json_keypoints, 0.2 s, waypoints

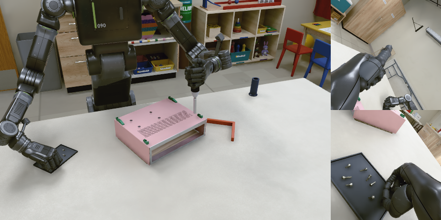R 429 -327 0, -1 15 -99, 39 91 13, 0, tips 18 40 107, 19 53 108, 6 43 74, -10 40 66, -21 39 59. L 469 173 359, -18 -98 0, -98 18 0, 0, tips 66 -95 79, 22 -48 81, 5 -43 78, -11 -41 77, -30 -54 80. Base. Camera 1390 -193 792, -81 27 -52, 32 95 0
{"right": {"points": [430.0, -344.7, 118.2, 425.2, -336.1, -1.8, 433.1, -317.9, 0.9], "thumb": [17.5, 39.9, 106.6], "index": [18.9, 52.8, 108.4], "middle": [5.8, 43.4, 74.3], "ring": [-9.7, 40.4, 66.0], "little": [-21.3, 39.3, 59.5]}, "left": {"points": [490.4, 291.2, 359.0, 458.9, 175.0, 359.0, 478.6, 171.4, 358.9], "thumb": [66.0, -94.7, 79.5], "index": [21.8, -48.0, 81.4], "middle": [4.8, -42.7, 78.1], "ring": [-11.5, -41.5, 77.2], "little": [-30.1, -53.6, 80.0]}, "base": [0.0, 0.0, 0.000]}

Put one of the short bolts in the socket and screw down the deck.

{"right": {"points": [429.7, -344.2, 116.9, 424.8, -335.7, -3.1, 432.8, -317.3, -0.4], "thumb": [18.5, 40.9, 104.5], "index": [19.9, 49.8, 106.4], "middle": [5.8, 43.4, 71.4], "ring": [-9.7, 40.4, 64.0], "little": [-21.3, 39.3, 57.5]}, "left": {"points": [490.1, 291.2, 360.3, 458.7, 175.0, 359.5, 478.4, 171.4, 359.4], "thumb": [64.1, -95.7, 79.6], "index": [21.9, -47.8, 78.9], "middle": [4.9, -43.5, 74.9], "ring": [-11.5, -41.3, 74.9], "little": [-30.0, -53.9, 79.7]}, "base": [0.0, -0.1, 0.000]}
